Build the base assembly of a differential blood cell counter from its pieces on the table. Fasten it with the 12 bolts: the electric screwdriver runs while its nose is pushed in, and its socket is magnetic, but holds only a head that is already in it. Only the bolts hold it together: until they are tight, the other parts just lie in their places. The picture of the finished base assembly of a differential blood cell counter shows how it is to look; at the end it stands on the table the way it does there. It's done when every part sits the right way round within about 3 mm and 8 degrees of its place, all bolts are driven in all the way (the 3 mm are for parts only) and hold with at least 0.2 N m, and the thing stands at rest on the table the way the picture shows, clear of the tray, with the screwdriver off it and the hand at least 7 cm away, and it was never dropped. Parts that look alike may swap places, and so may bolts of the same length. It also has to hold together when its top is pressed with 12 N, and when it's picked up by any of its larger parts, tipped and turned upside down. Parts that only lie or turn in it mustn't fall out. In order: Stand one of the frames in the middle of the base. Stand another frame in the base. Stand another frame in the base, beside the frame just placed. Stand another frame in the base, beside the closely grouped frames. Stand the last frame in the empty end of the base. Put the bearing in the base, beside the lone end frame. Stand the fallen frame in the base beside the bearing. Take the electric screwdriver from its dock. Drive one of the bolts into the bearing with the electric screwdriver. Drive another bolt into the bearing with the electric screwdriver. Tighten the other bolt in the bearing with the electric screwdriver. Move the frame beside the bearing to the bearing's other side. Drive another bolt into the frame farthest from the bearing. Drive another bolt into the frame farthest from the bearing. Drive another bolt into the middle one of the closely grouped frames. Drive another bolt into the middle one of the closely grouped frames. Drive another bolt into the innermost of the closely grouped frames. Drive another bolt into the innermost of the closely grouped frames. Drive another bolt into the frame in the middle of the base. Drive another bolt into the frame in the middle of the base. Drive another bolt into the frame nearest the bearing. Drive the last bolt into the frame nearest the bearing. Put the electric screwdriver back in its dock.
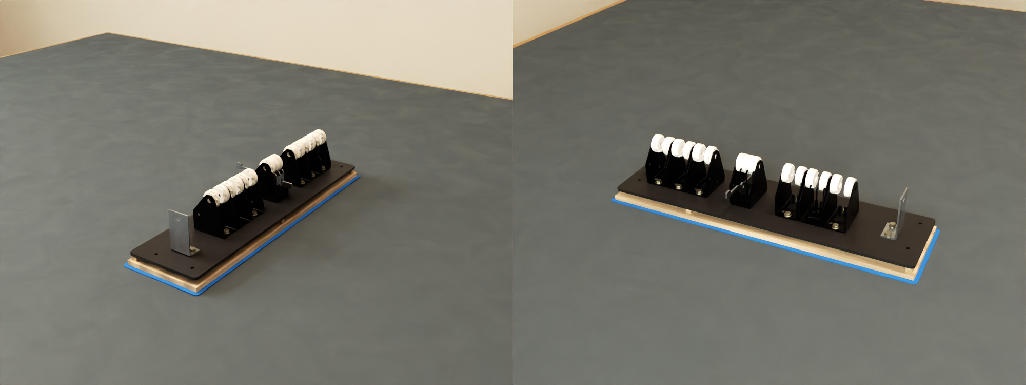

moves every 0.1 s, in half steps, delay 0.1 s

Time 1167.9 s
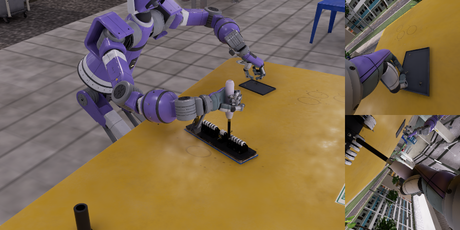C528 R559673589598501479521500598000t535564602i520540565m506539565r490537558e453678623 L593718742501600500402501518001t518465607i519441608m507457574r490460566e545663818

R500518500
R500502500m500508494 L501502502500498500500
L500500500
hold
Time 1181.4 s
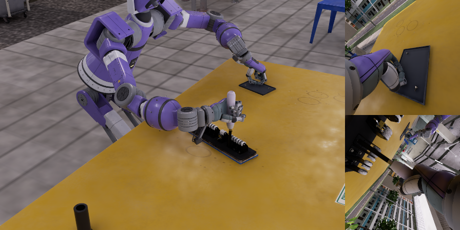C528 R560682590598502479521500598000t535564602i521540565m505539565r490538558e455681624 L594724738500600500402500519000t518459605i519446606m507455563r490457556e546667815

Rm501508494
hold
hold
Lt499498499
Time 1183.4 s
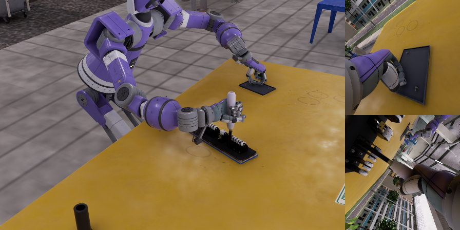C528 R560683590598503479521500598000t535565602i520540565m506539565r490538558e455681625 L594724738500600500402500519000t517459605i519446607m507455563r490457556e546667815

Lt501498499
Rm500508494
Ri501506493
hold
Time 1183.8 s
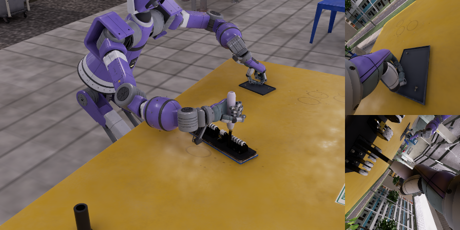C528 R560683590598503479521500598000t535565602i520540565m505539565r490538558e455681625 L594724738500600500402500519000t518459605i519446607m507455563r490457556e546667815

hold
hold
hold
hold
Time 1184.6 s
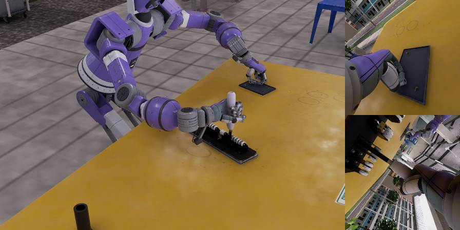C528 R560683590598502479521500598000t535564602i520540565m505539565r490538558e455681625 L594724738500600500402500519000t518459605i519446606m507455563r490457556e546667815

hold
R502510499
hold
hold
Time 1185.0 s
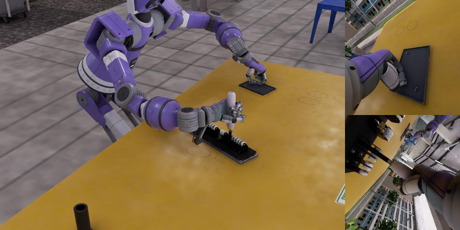C528 R560683590598503479521500598000t535564602i520540565m505539565r490537558e455681625 L594724738500600500402500519000t518459605i519446606m507455563r490457556e546667815

hold
hold
Rr500507495
hold
hold
hold
hold
Rr499507495
hold
Lt500497499
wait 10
Ri500507493
hold
hold
hold
hold
hold
hold
hold
hold
Lt500498499
Ri501506493
hold
Li501503498
hold
hold
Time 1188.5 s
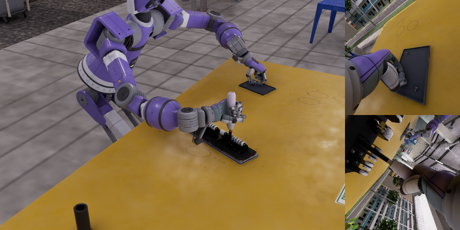C528 R560683590598503479521500598000t535564602i520540565m505539565r490538558e455681625 L594724738500600500402500519000t518459605i519446607m507455563r490457556e546667815

hold
hold
hold
Li500503499
hold
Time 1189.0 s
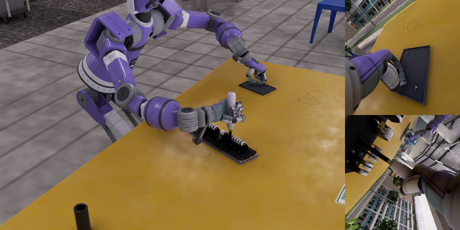C528 R560683590598503479521500598000t535564602i520540565m505539565r490538558e455681625 L594724738500600500402500519000t518459605i519446606m507455563r490457556e546667815

hold
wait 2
Lt500497499
hold
hold
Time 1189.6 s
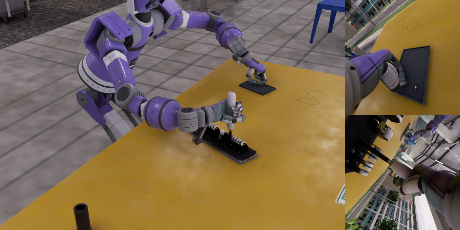C528 R560683590598503479521500598000t535564602i520540565m505539565r490538558e455681625 L594724738500600500402500519000t517459605i519446607m507455563r490457556e546667815

hold
hold
hold
hold
hold
hold
Ri501507494
hold
hold
Rr500507494
hold
Ri501506493
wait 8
R501506502 L500502500
R500494500 L499488496502504501500
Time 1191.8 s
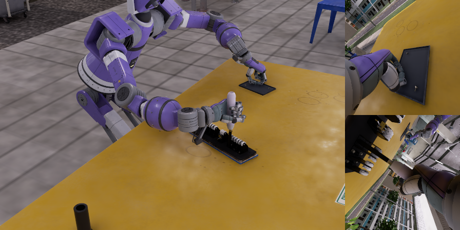C528 R560683590598503479521500598000t535564602i521540565m505539565r490537558e455681625 L594724738500600500402500519000t517459605i519446607m507455563r490457556e546667815

R500476500r499507495 L493476491503510503500
R498450501 L479476477508530506500i501504498
R498426507504500499500 L463488465515550510500
R507452533511502511500 L452496453518564512500
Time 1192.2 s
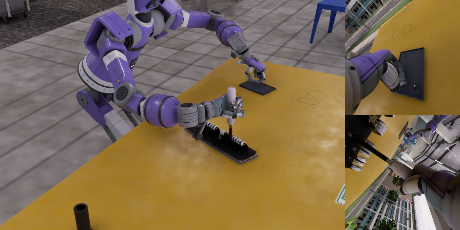C528 R560674591598502479521499598000t535564602i521540565m505539565r490537558e454678623 L589720734496600506408494538000t517459605i519446607m507455563r490457556e548666813

R518494564521502523500 L449500450518568512500
R525528582526502528500 L446500448516570512500
R523540583526502528500 L444500449513572511500e518500468
R522546581526502528500 L445498451508572508500
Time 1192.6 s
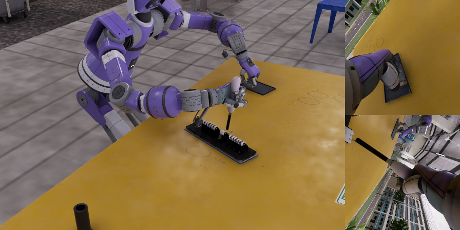C528 R564677605595522479524488596000t535564602i521540565m505539565r490537558e450680622 L578720724495598520437481576000t517459605i519446607m507455563r490457556e551667807

R522546581526502528500 L445498451505574505500
R524546578525502528500 L448498454501572502500
R524548578525502530500 L447500452498574501500
R524548578527502530500 L446500455494574502500
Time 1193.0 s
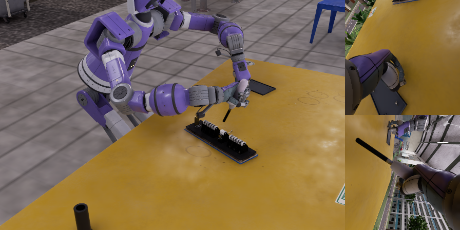C528 R570689624587547484531475592000t535564602i521540565m505539565r490537558e451680623 L566719713507597522491479597000t517459605i519446607m507455563r490457556e554668801

R523546577526502528500i500507494 L446498457492572500500e508504475
R524546580525502528500 L445498457487570497500
R525546582525502530500 L445498457484572494500
R524546578525502530500 L448500461480570495500
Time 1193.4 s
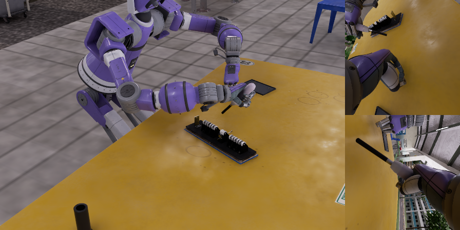C528 R575700640576565492538466586000t535564602i520540566m505539565r490537558e457680625 L555719704517598506539488591000t517459605i519446607m507455563r490457556e555669796

R525546576527502530500 L449500460478568494500
R525548576525502528500i501506493r500507495 L450500462475564492500t501497499
R523548577525502528500 L453502465475560492500
R518550574522502527500 L466510474480544495500e499514488
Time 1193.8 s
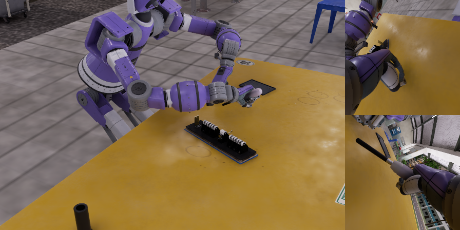C528 R579711656561579504547459578000t535564602i520540565m505539565r490538558e466681630 L545719695519596481574498567000t518459606i519446607m507455563r490457556e555673792

R512546565520502521500 L481516484487526497500
R499538550512502513500 L492514494494512500500
R488528532
R489514513
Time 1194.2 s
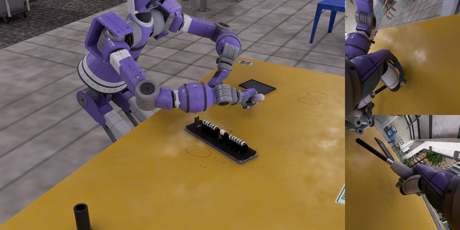C528 R579718666555583509551458575000t535564602i520540565m505539565r490538558e470683633 L544721694518595476580500561000t518459606i519446607m507455563r490457556e554675791

hold
hold
R500498500501498502500
Rr499507495
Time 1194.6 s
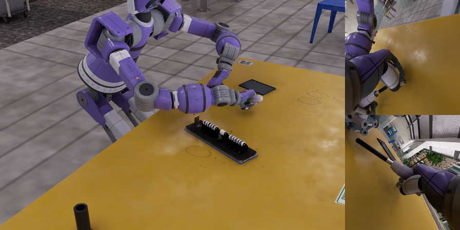C528 R579719666554583510551458575000t535564602i520540565m505539565r490538558e469683633 L544721694518595476579500561000t518459606i519446607m507455563r490457556e554675791

hold
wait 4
L500506500
L500512500
L499514498
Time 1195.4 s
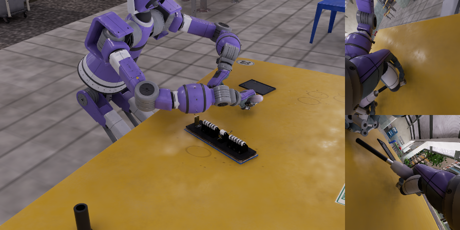C528 R579719666554583510551458575000t535564602i520540565m505539565r490537558e470683633 L544722694518595476579500561000t518459606i519446607m507455563r490457556e554676791

L499512498
L500506500
hold
Ri500506492
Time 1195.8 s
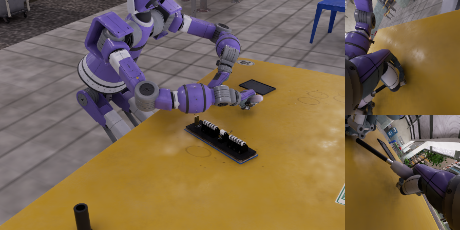C528 R579719666554583510551458575000t535564602i520540565m505539565r490537558e470683633 L544724693518595476579501561000t518459606i519446607m507455563r490457556e554676791

hold
hold
hold
hold
hold
Ri501506493
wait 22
Ri500507494
hold
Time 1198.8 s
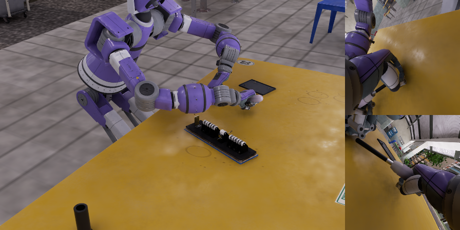C528 R579719666554583510551458575000t535564602i520540565m505539565r490537558e470683633 L544724693518595476579501561000t518459606i519446607m507455563r490457556e554676791

hold
hold
R496500501i501506493
R493502504
R490504507
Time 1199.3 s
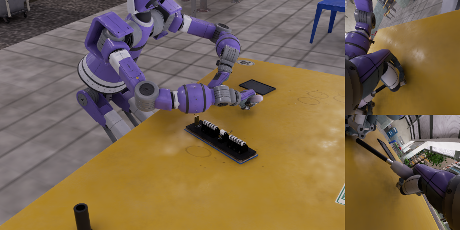C528 R578719666554583510551458575000t535564602i520540566m505539565r490537558e469684633 L544724693518595476579501561000t518459606i519446607m507455563r490457556e554676791

R488504510
R489504511r500507495
R493502510 L501502502
R493500506
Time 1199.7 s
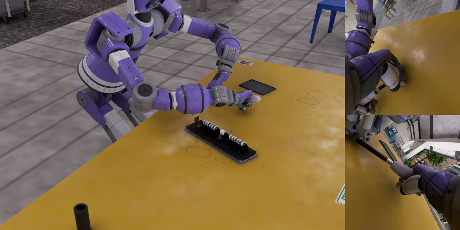C528 R576720668554583510551458575000t535564602i520540565m505539565r490538558e467684632 L544724693518595476579501561000t518459606i519446607m507455563r490457556e554676791

R497500505
hold
R501502502
R500504500
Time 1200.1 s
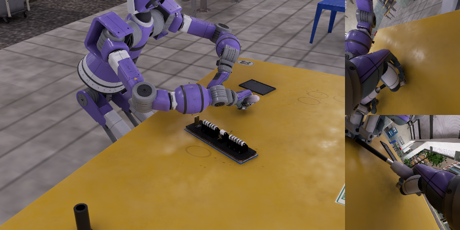C528 R576720669554583510551458575000t535564602i520540565m505539565r490538558e467684632 L544724694518595476579501561000t518459606i519446607m507455563r490457556e554676791

Rr499507495
R498502499
R496500499
R496500499
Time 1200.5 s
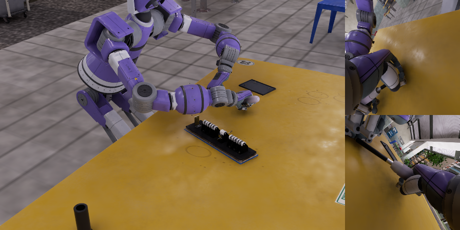C528 R576721669554583510551458575000t535564602i520540565m505539565r490537558e467684632 L544724694518595476579501561000t518459606i519446607m507455563r490457556e554676791

R496498501i501506493
R496496501
R497494503
R500496506
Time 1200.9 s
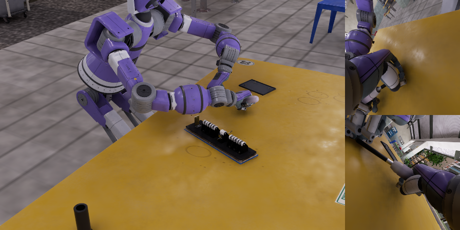C528 R575721669554583510551458575000t535564602i520540565m505539565r490537558e466684632 L544724694518595476579501561000t519459606i519446607m507455563r490457556e554676791

R502498508500500500500
R504500505
R503502503
R501502502
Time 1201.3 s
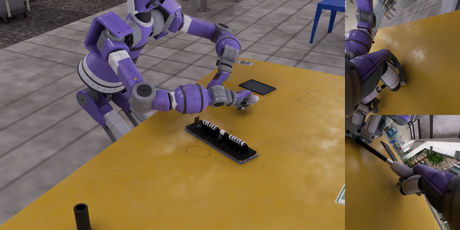C528 R576721669554583510551458575000t535564602i520540565m505539565r490538558e467684632 L544724694518595476579500561000t519459606i519446607m507455563r490457556e554676791

R498504499
R496504499 Lt499496498
R494502502
R493500504
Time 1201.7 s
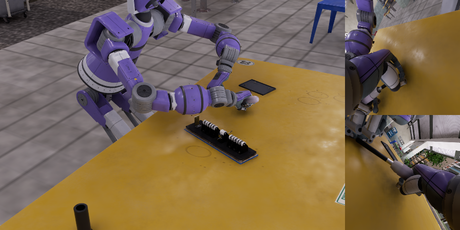C528 R575721669554583510551458575000t535564602i520540565m505539565r490537558e466685632 L544724694518595476579501561000t519459606i519446607m507455563r490457556e554676791

R492500508
R493502512
R493504512 L502502499499500498500
R495504512
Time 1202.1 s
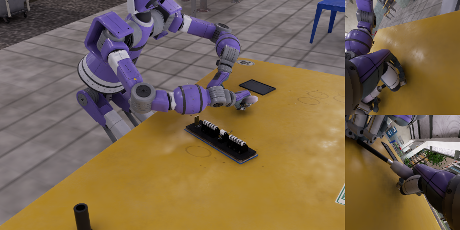C528 R574721670554583510551458575000t535564602i520540565m505539565r490537558e466685632 L543724694518595476579500561000t519459606i519446607m507455563r490457556e554676791

R497502511
R499502511 L503502497i500503499
R498504509
R497508505 Lt498498499
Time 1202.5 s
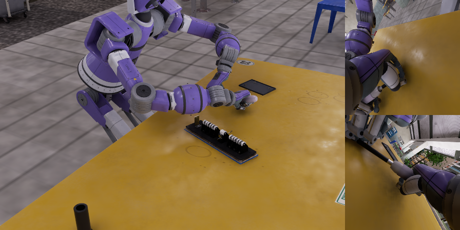C528 R574722671554584510551458575000t535564602i520540565m505539565r490538558e466685632 L543724694518595476579500561000t519458605i519446606m507455563r490457556e554676791

R497508503 Lt498497498
R494506502i500506493
R494504502
R492502502
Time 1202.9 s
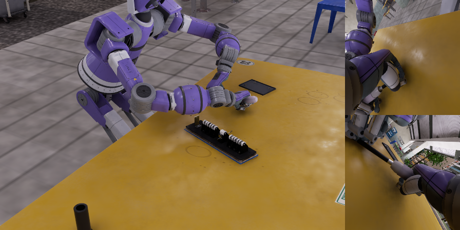C528 R574722671554584511552458574000t535564602i520540565m505539565r490537558e466685632 L543724694518595476579500561000t519458605i519446606m507455563r490457556e554676791

R493500504 L505500496
R495498505 L505502496
R496498507 Lt498498500i500502500
R496498509 Lt498498499m500500501r500500501
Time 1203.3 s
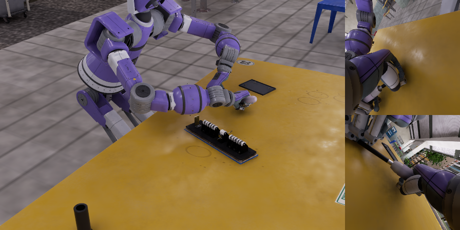C528 R574721670554584510552458574000t535564602i520540565m505539565r490537558e465684631 L543724694518595476580500561000t519458605i519446606m507455563r490457556e554676791

Ri501506493 Lm500500502
R498502507 Lt499498499r500501502
R500504506
hold
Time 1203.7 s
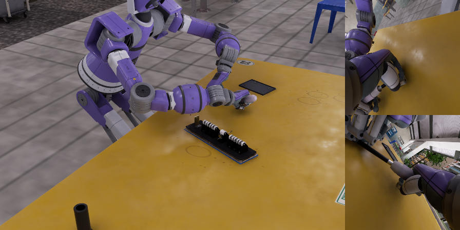C528 R574721671554583510551458575000t535564602i520540565m505539565r490537558e466684631 L543724694518595476579500561000t519458605i519447606m507455565r490458557e554676791

R501502502
R503500497r500507495
R505498495
R505496495
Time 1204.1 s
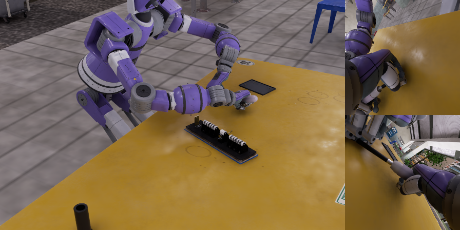C528 R574721670554584510551458575000t535564602i520540565m505539565r490537558e466684632 L543724694518595476579500561000t519458605i519446606m507455565r490458558e554676791

hold
Lt499497499i500503499m500500499r500499499
hold
Lm500500498r500499498
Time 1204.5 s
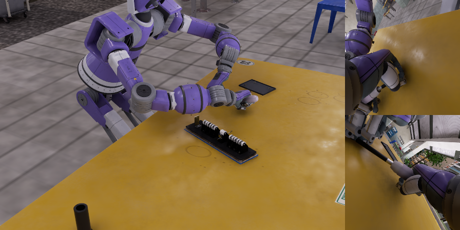C528 R575721670555583510551458575000t535564602i520540565m505539565r490537558e466684632 L544724694518595476579500561000t519458605i519446607m507455563r490457556e554676791

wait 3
Lt500498499i500502499
Lt500499500i500501500
Lt500501500i500499500
Lt500502500i500498500
Lt500503500i500497500
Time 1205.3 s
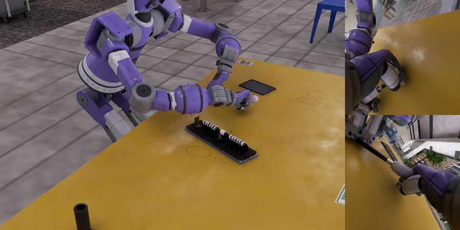C528 R575721670555583510551458575000t535564602i520540565m505539565r490537558e466684632 L544724694518595476579500561000t519458605i519446606m507455563r490457556e554676791

Lt500503500i500497500
Lt500504501i499496501
Rr499507496 Lt500504501i499496502
Li499496502
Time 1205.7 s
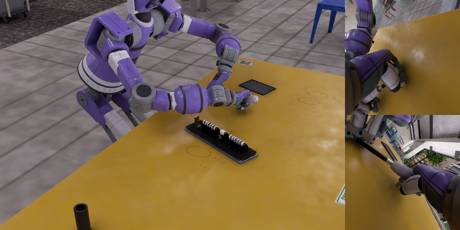C528 R575721670555583510551458575000t535564602i520540565m505539565r490538559e466684632 L544724694518595476579500561000t519462605i519442606m507455563r490457556e554676791

Lt500503501
Li499497501
Rr499507495
hold
Li499498501
hold
Lt499501501
hold
R506496492
R512490484r500507495 Li500499501
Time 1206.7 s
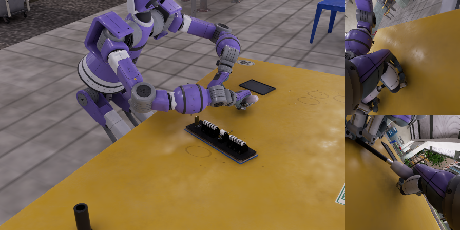C528 R575721669554583510551458575000t535564602i520540565m505539565r490538558e467684632 L544724694518595476579500561000t518463605i518441606m507455563r490457556e554676791

R524484475
R532480466 Lt500500501
R537476461 Li499500502
R536476459
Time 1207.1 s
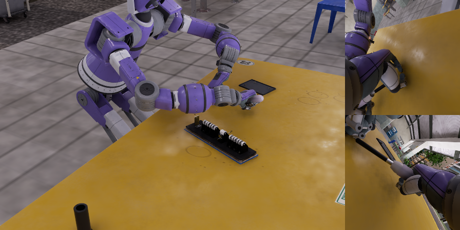C528 R581717663554583510551458575000t535564602i520540565m505539565r490538558e472683634 L544724694518595476579500561000t518463606i518441607m507455563r490457556e554676791

R532480464
R524484473
R513492486 Lt501499500
Li499500500
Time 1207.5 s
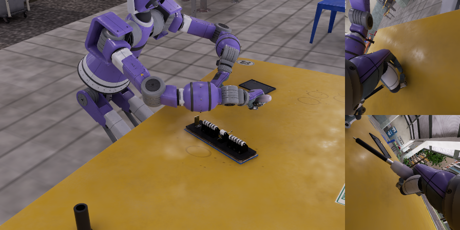C528 R586714657554583510551458575000t535564602i520540565m505539565r490538558e477680637 L544724694518595476579500561000t518464606i518442607m507455563r490457556e554676791

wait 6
Lt501499500
Li500501500
hold
hold
hold
Lt500499500
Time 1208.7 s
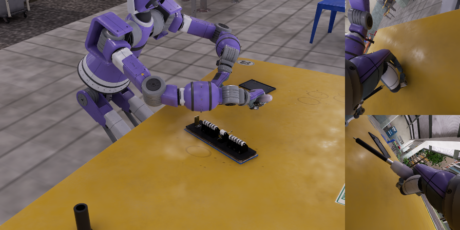C528 R586714657554583510551458575000t535564602i520540565m505539565r490538558e477680637 L544724694518595476579500561000t519462606i518442607m507455563r490457556e554676791

hold
Lt500500499
Li500500499
hold
hold
Lt500500501
hold
Li500501501
hold
Rr499507495
Lt500501500
hold
hold
Li499500500
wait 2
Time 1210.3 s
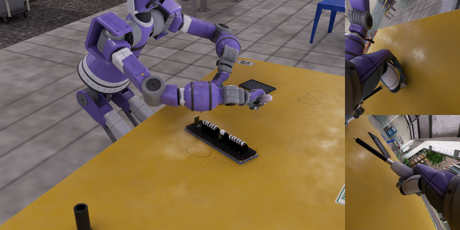C528 R586714657554583510551458575000t535564602i520540565m505539565r490538558e477680637 L544724694518595476579500561000t518463605i518442607m507455563r490457556e554676791

hold
Li499499501
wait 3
L500502500
hold
hold
Rr499506494
hold
hold
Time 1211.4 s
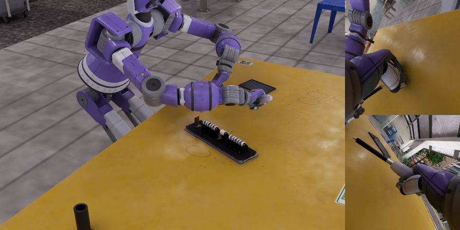C528 R586714657554583510551458575000t535564602i520540565m505539565r490537558e477680637 L544724694518595476579500561000t518463605i518442607m507455563r490457556e554676791

Rr500507495
hold
hold
hold
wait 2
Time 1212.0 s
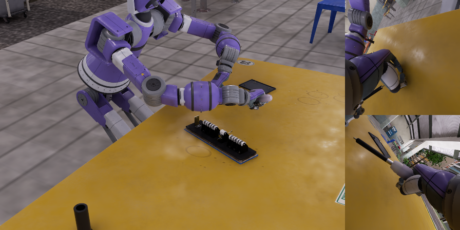C528 R586714657554583510551458575000t535564602i520540565m505539565r490537558e477680637 L544724694518595476579500561000t518463605i518442607m507455563r490457556e554676791

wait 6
Rr499507496
Rm499508495
hold
hold
Rm500508495
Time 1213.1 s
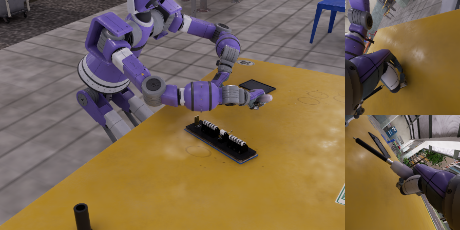C528 R586714657554583510551458575000t535564602i520540565m505539565r490538558e477680637 L544724694518595476579500561000t518463605i518442607m507455563r490457556e554676791

Li499499501
Rr500507495
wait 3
R501492498m501508494 L501496502
R506480492 L500484506500498500500
R503466482497498497500 L509474516501486502500
R488452470488496487500 L530478535500466506500t500501501m500501505r500502504
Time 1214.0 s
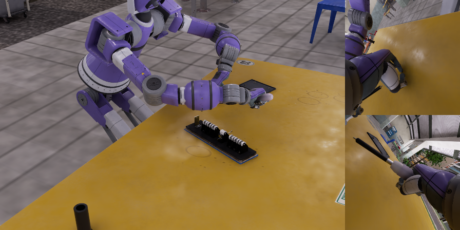C528 R587711655555583509550458575000t535564602i520540565m506539565r490538558e478678636 L544721695519595477577500564000t518463605i518441608m507455563r490457556e554675793

R470442459478492475500 L554488553501448510500t499502501m500502507r500501505
R456440452472490466500 L566494565500436515500m500501509r500501505
R449442452470488465500 L566494567500434515500r500501506
R446440448469488463500 L571494570502432514500m500500502e472464572
